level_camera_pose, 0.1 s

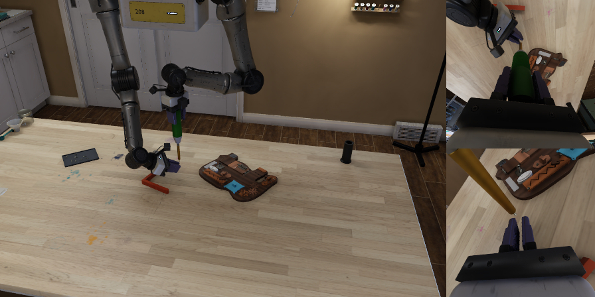R -200 966 1386, 80 49 35, 31 15 -94, 9. L -181 738 1387, -1 100 1, 64 0 77, 37. Base. Camera 1780, 0 53 85, 100 0 0
R450742596580549535531515406009 L455685597499600501564500577037 B500500500

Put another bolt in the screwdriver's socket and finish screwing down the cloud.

R449741596580549535531515406010 L456685596499600501564500577000
